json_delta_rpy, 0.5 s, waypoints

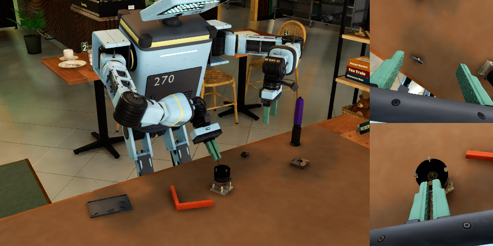R 442 -18 124, 69 3 -72, 3 -100 -1, 6. L 430 247 224, 0 0 -100, 50 -87 0, 80. Camera 1559 -826 870, -78 47 -40, 52 86 -1

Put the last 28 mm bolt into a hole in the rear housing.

{"right": {"position": {"x": 0.2, "y": 1.2, "z": -2.9}, "rotation": {"roll": -0.5, "pitch": 0.0, "yaw": 0.0}, "grip": 0.03}, "left": {"position": {"x": -0.2, "y": -0.3, "z": -0.3}}}
